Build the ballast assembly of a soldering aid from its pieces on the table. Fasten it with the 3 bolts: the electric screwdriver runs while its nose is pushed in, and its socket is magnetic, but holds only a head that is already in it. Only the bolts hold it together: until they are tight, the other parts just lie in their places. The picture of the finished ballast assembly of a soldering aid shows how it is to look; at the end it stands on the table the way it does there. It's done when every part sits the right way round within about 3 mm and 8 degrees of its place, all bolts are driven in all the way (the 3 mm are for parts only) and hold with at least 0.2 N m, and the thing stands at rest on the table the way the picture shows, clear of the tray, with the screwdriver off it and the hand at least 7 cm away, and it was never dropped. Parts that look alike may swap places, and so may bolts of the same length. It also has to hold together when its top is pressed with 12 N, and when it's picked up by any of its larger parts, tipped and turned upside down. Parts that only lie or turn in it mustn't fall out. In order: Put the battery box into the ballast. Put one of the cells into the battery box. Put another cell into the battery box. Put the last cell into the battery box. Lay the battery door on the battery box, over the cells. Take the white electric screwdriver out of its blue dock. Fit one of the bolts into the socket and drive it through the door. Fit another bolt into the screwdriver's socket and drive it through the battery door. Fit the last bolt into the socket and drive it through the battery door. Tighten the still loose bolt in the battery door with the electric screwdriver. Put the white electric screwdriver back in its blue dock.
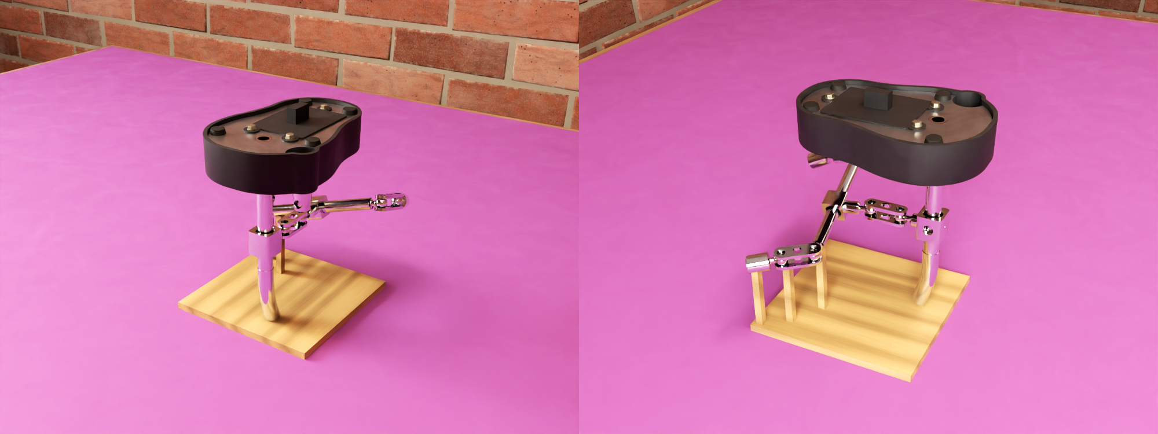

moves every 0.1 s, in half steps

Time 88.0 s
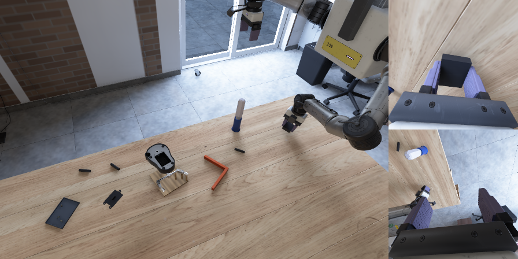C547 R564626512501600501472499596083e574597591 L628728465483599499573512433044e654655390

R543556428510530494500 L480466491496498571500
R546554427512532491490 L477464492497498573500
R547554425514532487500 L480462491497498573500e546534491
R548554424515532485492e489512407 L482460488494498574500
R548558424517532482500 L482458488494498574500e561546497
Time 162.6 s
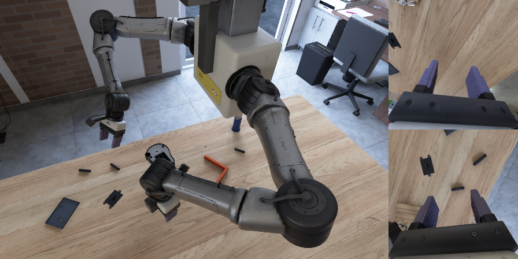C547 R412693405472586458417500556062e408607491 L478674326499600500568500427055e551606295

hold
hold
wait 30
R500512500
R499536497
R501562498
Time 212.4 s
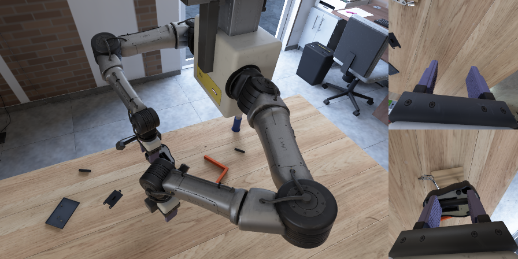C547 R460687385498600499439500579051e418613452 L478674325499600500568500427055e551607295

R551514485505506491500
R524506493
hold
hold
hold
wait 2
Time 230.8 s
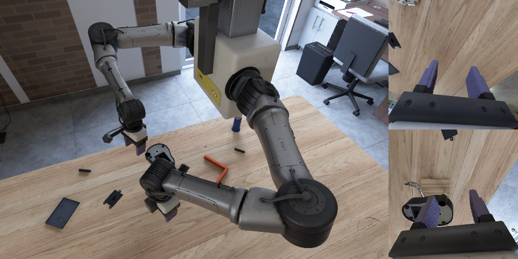C547 R440685394491599489423500564058e412609468 L478674325499600500568501427055e551607295

R400500534487474511500
R407518534485472510500e482508579
R421546532484470509500
R435570528484470509500
R444586524482472508500
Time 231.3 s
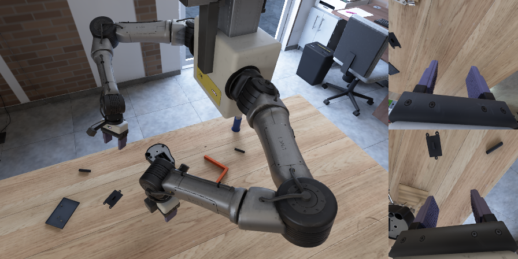C547 R418692402487596473409500542062e408614487 L478674326499600500568501427055e551606295

R447590519483474507500e497556539
R449594515484474505500 Le502504501
R450594512484474505500
R453590516484474505500
R459586517485476503500
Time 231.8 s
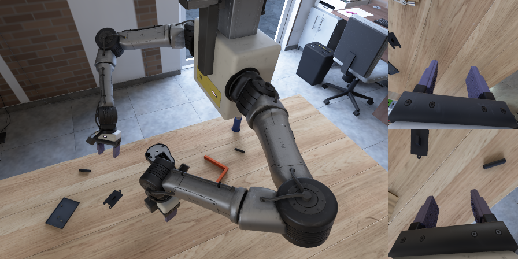C547 R407713406490590458402500522062e408628495 L478674326499600500568501427055e551607295

R465570515486480501500
R473548508490486501500
R485524503495492502500
R496506500
hold
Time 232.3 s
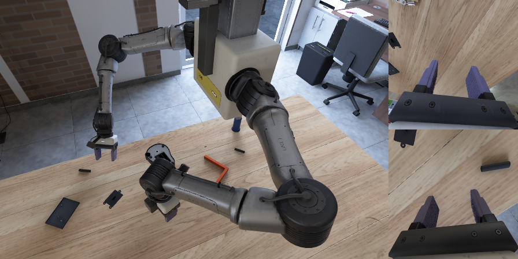C547 R400726408495586449400499508062e409634495 L478674325499600500568500427055e551607295

hold
hold
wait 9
B504500500
B517500500
B533499500
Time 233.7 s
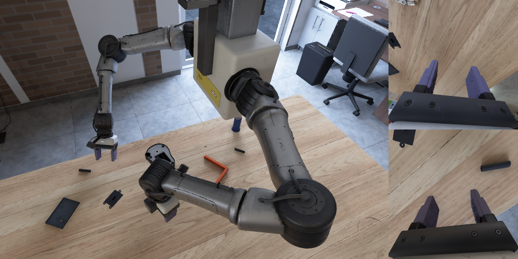C547 R399727408495586450400500509062e407634494 L477675325500600500568500427055e549607294

B546499500
B550499500
B545499500
B530499500
hold
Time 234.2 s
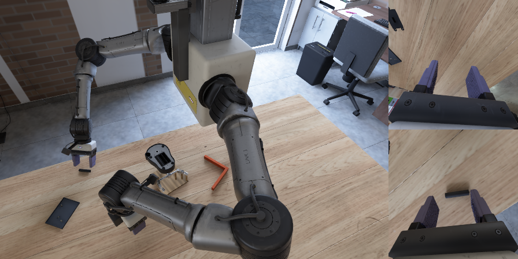C547 R376726399495586449400499509062e387634486 L455674316499600500568501427055e529607286

hold
hold
hold
hold
hold
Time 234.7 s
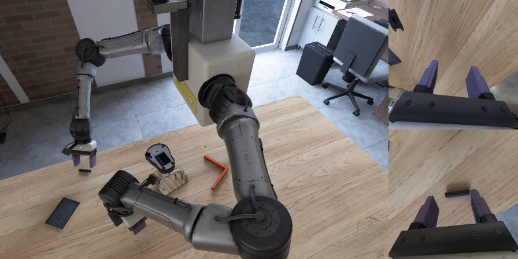C547 R378726399495586450400499509062e387634486 L456674316499600500568500427055e529607286

hold
hold
hold
hold
hold
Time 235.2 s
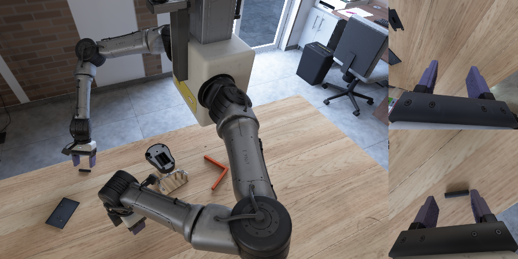C547 R378726399495586450400499509062e387634486 L456674316499600500568500427055e529607286

hold
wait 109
R498502499514500499500e500502487
R496504498533500497500e501500464
R498506495546500495500
R499506493550500495500
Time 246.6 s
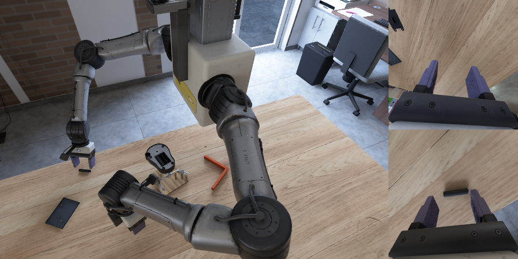C547 R377727399497594467400500508062e387634480 L456674316499600500568500427055e529607286

R498506495554502497500
R497504496554502497500
R497504494555500495500
R497504494555500495500
R496502491555500495500
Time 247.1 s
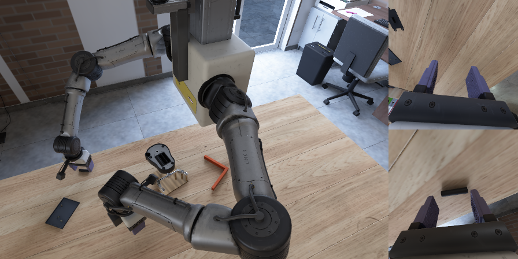C547 R377729398501599513400500509062e392635457 L456674316499600500568500427055e529607286

R494502494552500496500e552546408
R496504495550500495500
R497502496545502497500e571562415
R500502496530500498500
hold
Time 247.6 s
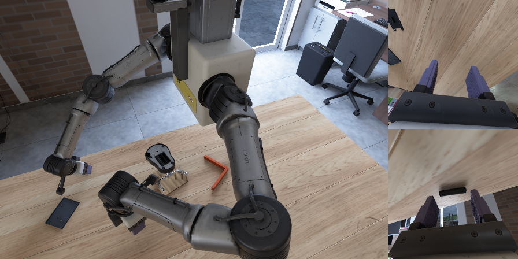C547 R376729397506586550400501509062e406647436 L456674316499600500568500427055e529606286

R496500503504500502500
hold
hold
hold
hold
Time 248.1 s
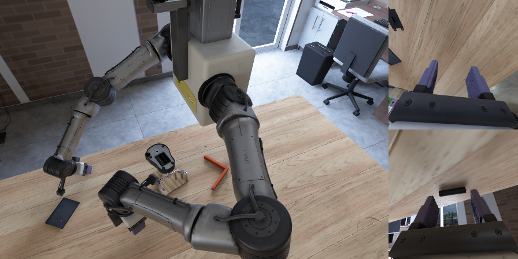C547 R376729397505586551400500509062e407648435 L456674316499600500568500427055e529606286

hold
hold
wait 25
R499502502
R501508507
R501514512
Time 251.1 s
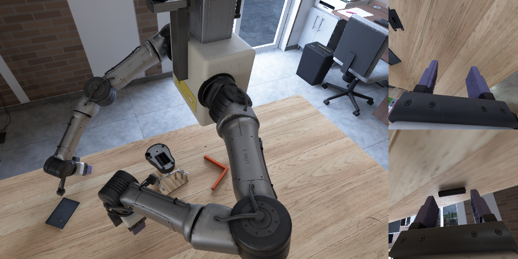C547 R376729397505586551400500509062e407648435 L456674316499600500568500427055e529606286

R502518513
R501516510
hold
hold
R500500500500500500460
R500500500500500500460
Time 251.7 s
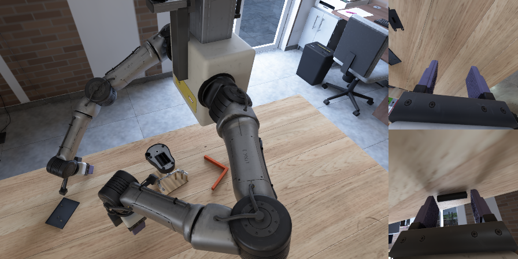C547 R376732399505586551400500509062e407650436 L456674316499600500568500427055e529606286

R500500500500500500460
hold
R500500500500500500460
R500500500500500500490
R500500500500500500490
R500500500500500500490
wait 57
R500498500
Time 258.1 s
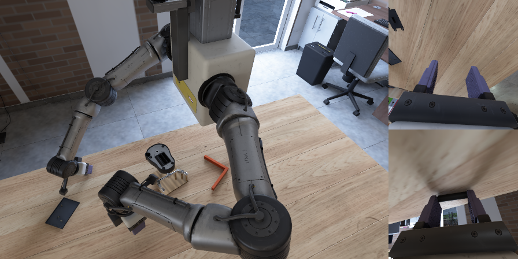C547 R376732399505586551400500509051e407650436 L456674316499600500568500427055e529606286

R504482502
R508464502
R529452497496510500500
R554450488488520501500
R578448483485524503500
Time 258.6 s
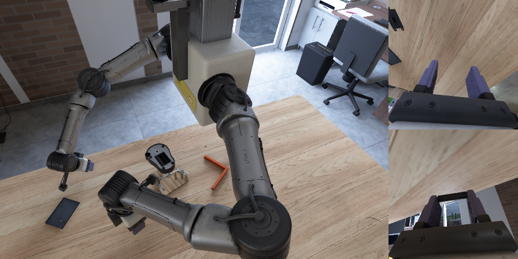C547 R382724398507588548401500516051e400641443 L456674316499600500568501427055e529606286

R588446480483526502500e466448538
R589448478483528502500
R586448476483530502500
R588448477484530505500
R589448478483530507500e488462514
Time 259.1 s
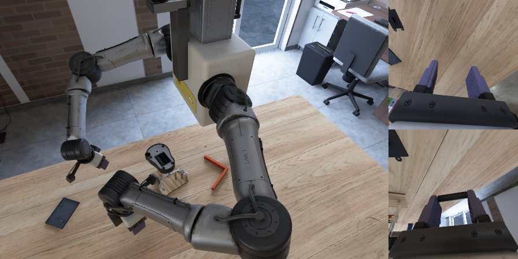C547 R404710393513594532408500539051e393630451 L456674316499600500568501427055e529606286

R589450478483528507500
R585450478483528507500
R582450478485528508500
R585452478485528510500e504462484
R588450477485528510500
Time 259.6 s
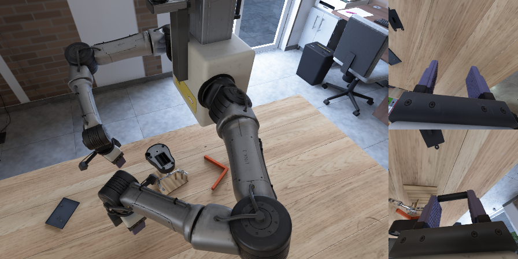C547 R425697387511598515420500560051e392621450 L456674316499600500568501427055e529607286

R587448479485528510500
R584442479487528511500
R578444481489528512500
R569452482490524510500
R552462487492518507500
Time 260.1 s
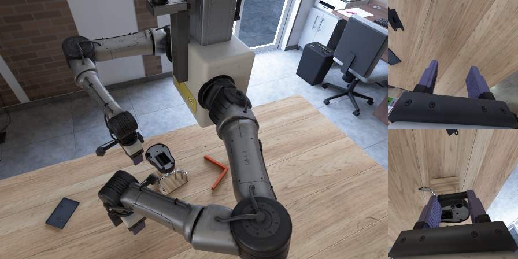C547 R444685382503600503435500576051e397611442 L456674316499600500568500427055e529607286

R531478494495510504500
hold
hold
hold
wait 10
B498500500
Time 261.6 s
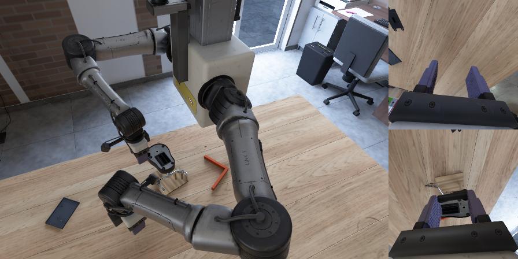C547 R450681381501600500440500580051e398609439 L456674316499600500568500427055e529607286

B489501500
B474501500
B458501500
B449501500
B449501500
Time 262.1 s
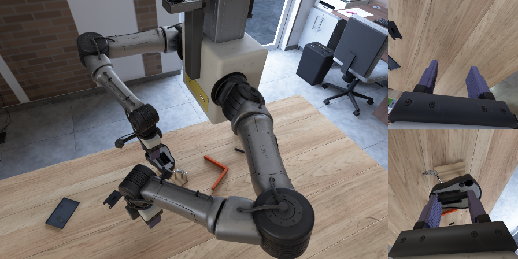C547 R460681385501600500440500580051e412609445 L466674321499600500568501427055e543607292

B458501500
B473500500
hold
hold
hold
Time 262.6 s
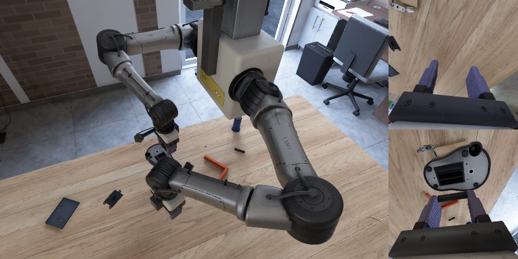C547 R475681391501600500440500580051e423608450 L481674327499600500568501427055e555607297

hold
hold
hold
hold
hold
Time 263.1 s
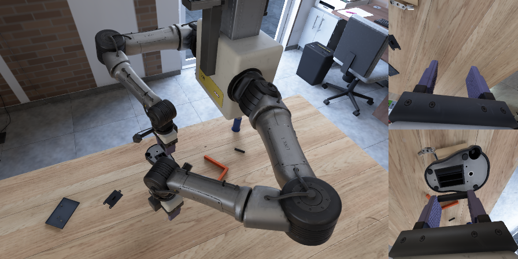C547 R474681391501600500440500580051e423609450 L480674327499600500568500427055e554607296

hold
hold
hold
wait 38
R500504500
R501518498
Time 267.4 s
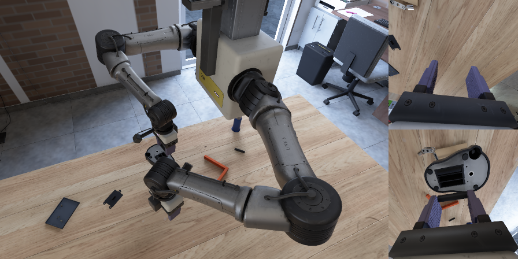C547 R474682391501600500440500580051e423609450 L480674327499600500568500427055e554607296

R504530497
R504536497
R501530498
R498518499
hold
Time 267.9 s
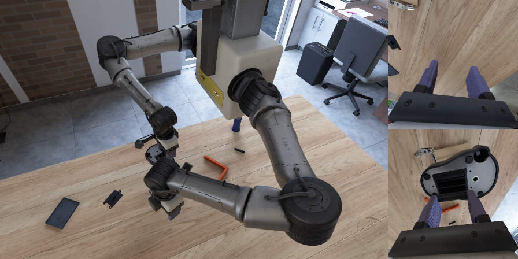C547 R475688390501600500440500580051e423613448 L480674327499600500568500427055e554607296

R500500500
hold
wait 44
R498504499
R498508499
R500510500
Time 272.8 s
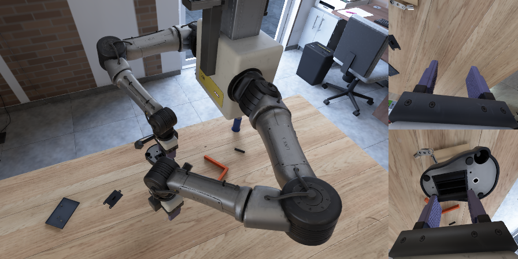C547 R474689390501600500440500580051e423614448 L480674327499600500568500427055e554607296

R500510500
R500510500500502500500
R501510498
R501510498
R499510497
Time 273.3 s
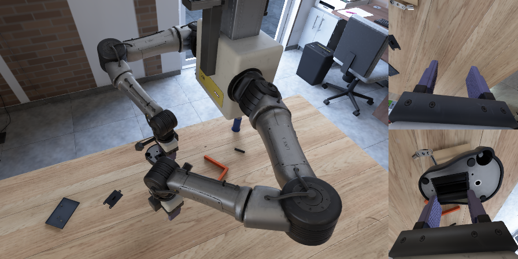C547 R475692390501600500441500581051e424616448 L480674327499600500568500427055e554607296

R498510499
R499510502
hold
R500502500
hold
hold
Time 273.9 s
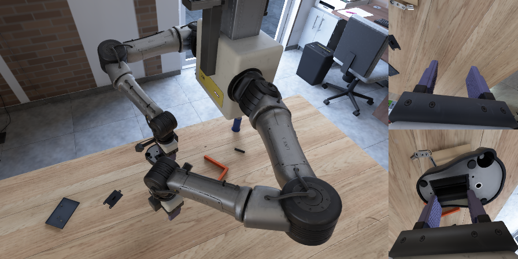C547 R474694390501600500441500581051e424617448 L480674327499600500568500427055e554607296

hold
hold
hold
hold
hold
hold
hold
hold
hold
hold
hold
hold
hold
hold
hold
hold
hold
R500500500500500500514
R500500500500500500507
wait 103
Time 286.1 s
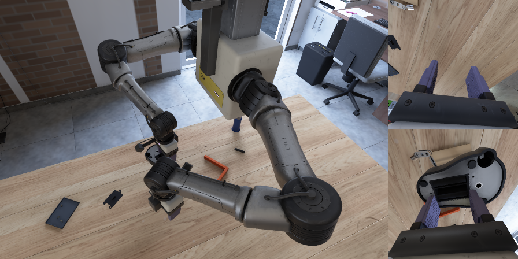C547 R474694390501600500441500581058e424617448 L480674327499600500568500427055e554607296

R501486503 L498504512500516500500
R496468507 L497508530500538500500
R479462527 L494510545499556502500
R457470554e469466558 L492510553498564504504
R442480573 L491510554498568504500
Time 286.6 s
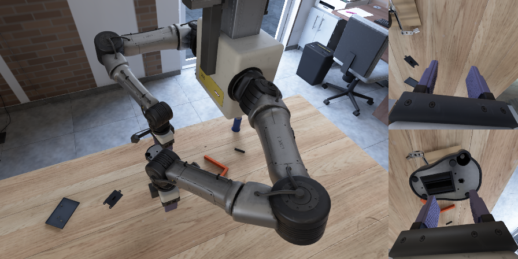C547 R469687397501600500441501581058e420612454 L479676336498600499533500406055e549606296

R436486577 L491508554500568504500
R438488578 L491510550500568504500
R442482578 L491506550501568507505
R443482581 L491510550501566507500
R445484581502500501500e486476602 L493512551502566508500
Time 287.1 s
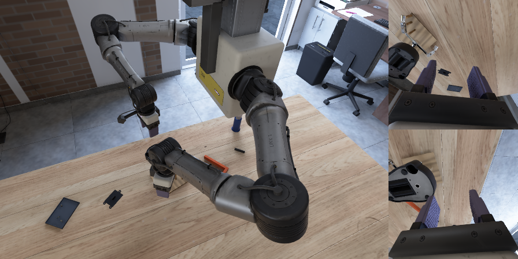C547 R455683415501600500441501581058e412607479 L477678348493600502480500402061e540606297

R444484583 L492510553504566509500e472500505
R439484583 L491508554506566510500
R435480583 L491504554508566511500
R435484583 L493510555510566510503
R436482584e516486613 L495510556510566510500e469502506
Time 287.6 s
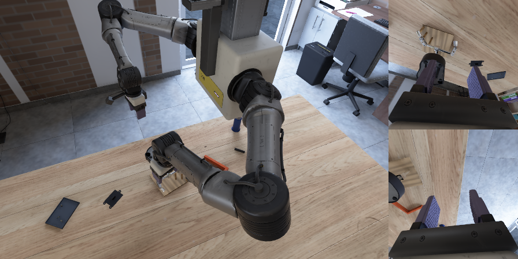C547 R438678439501600500441500581058e412603509 L475681363488598514424501435061e533607298

R438484585 L496508554513566509500
R437484582 L494508553516566509500
R441484580 L495508552517564507497
R448484567 L498510554518564505500
R457488554e528498563 L498512554519564503500e455510512
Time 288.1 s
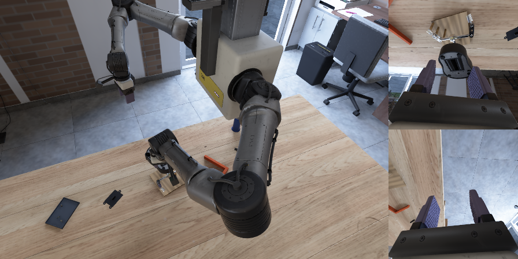C547 R425675457500600500441500581058e419602535 L475683376495595531402501481063e524609300

R473494533 L498512554521564502500
R488498514 L497510553523564499500
L500508550522562496500
L500506546519556494500
L501504532514538496500
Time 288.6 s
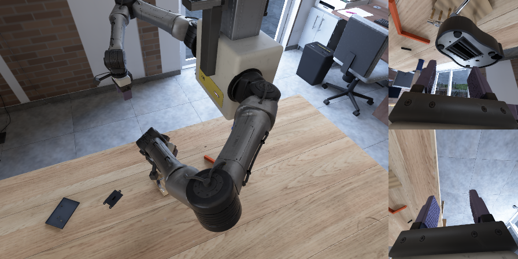C547 R421674462500600500441500581058e422602540 L475685389518588545406501535061e510615305

L500502513507518499504
R501500498
L501500498
L500500500500498500497
hold
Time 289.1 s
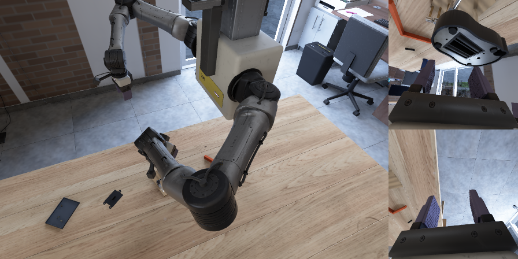C547 R421674462500600500441500581058e422602540 L475685391521586546409500542065e509616306

hold
hold
hold
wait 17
B494501500
B484501500
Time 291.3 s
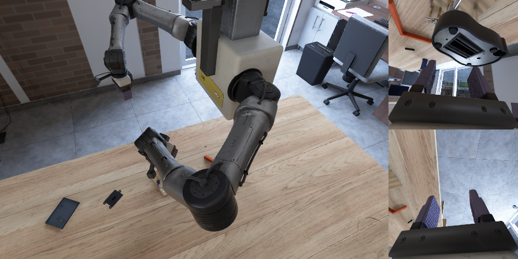C547 R421674462500600500441500581058e422602540 L475685391521586546409500542062e509616306

B473500499
B462500499
L504502505 B453501499
B445502499
B438501499
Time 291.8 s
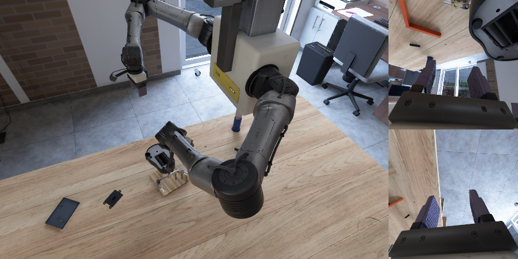C547 R440674470500600500441500581058e441602548 L493685398521586546409500542062e527616314

B433501499
B430501499
B428501498
B429501498
B431501498
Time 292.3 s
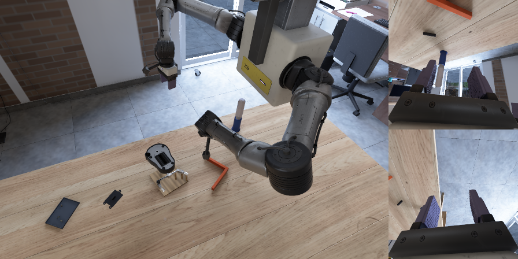C547 R473674484500600500442500581058e474602562 L527686413522586546410500543062e559616328

B435501499
B440501499
B447501499
B456500499
B465500499
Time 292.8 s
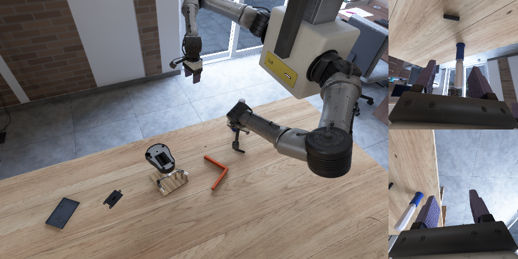C547 R499674495500600500442500581058e502602574 L552686424522586546410500543062e586616339

B476500500
B487500500
hold
hold
hold
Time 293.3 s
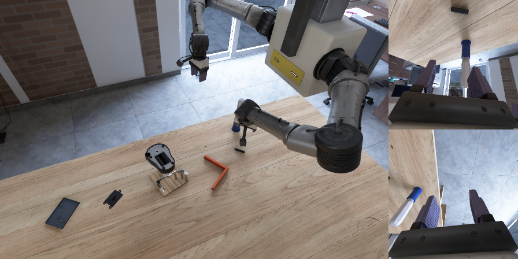C547 R507674499500600500442500581058e508602577 L560686427522586546410500543062e592616342

hold
hold
hold
hold
hold
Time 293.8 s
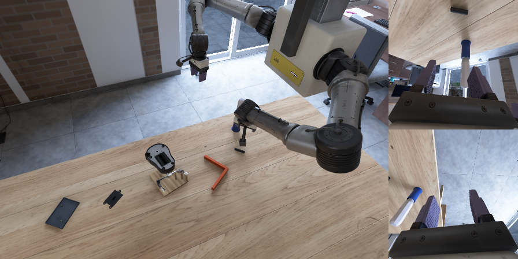C547 R507674499500600500442500581058e508602577 L559686427522586546410500543062e592616342

hold
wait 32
L500502500
L502520501
L504544502
L504568502
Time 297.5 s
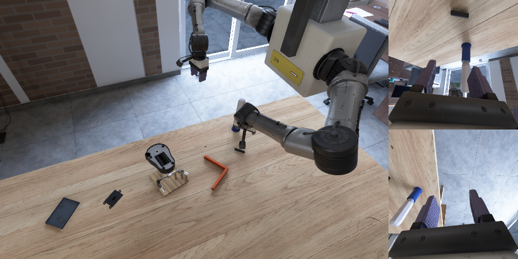C547 R507674499500600500442500581058e508602577 L560690427522586546410500543062e591619342

L502582501e485544510
L501596498500498500500
L502600496
L504600497e488556514
L503592499
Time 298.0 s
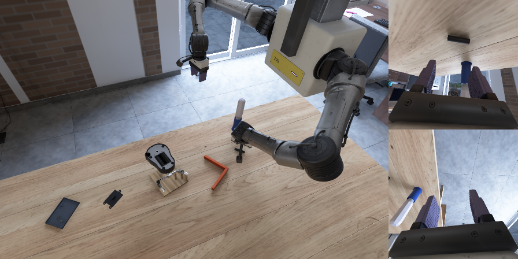C547 R507674499500600500442500581058e508602577 L561716427522586546410500543062e588632345

L500578500
L502562501
L503538499
hold
hold
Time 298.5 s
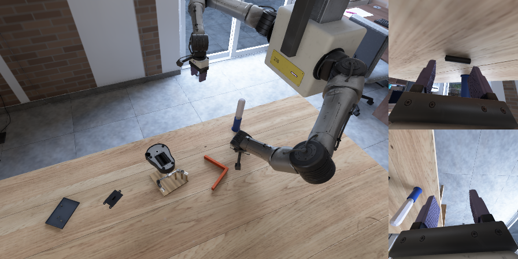C547 R507674499500600500442500581058e508602577 L561727427522586546409500543062e587641348

L500498500
hold
hold
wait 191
L498508508497496501500
L496516516495494502500
